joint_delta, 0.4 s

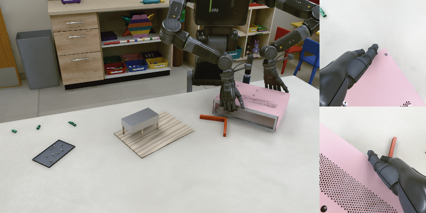R joints 67 14 -100 79 -122 55 -76, 459 52 71, -31 46 -83, 84 -27 -47, 0, tips 64 96 79, 23 77 102, 5 78 107, -13 73 102, -32 65 88. L joints 74 48 -117 114 44 -71 -127, 399 251 84, 70 -14 -70, 54 -55 64, 0, tips 64 -95 80, 23 -78 102, 5 -78 107, -13 -73 102, -32 -66 88. Torso joints 390. Base. Camera 1681 -294 792, -85 -2 -52, -3 100 0

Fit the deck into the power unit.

R520510508529505520509500t494503499i500496498m500495497r500495497l501497498 L522513507527521483487500t496497499i500504498m500505497r501505497l501503498 B500500500
